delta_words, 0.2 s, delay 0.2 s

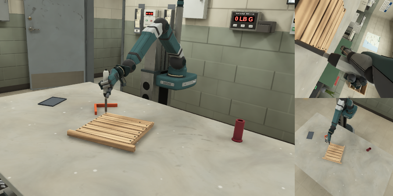R -237 336 1220, -89 38 -25, 25 -4 -97, 0, tips 65 96 79, 22 33 71, 5 34 60. Base. Camera 501, 2 29 96, 100 -6 0

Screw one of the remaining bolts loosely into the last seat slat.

R right 1 up 1 tipaway 0t499500502i500502492m500504495 B500500500
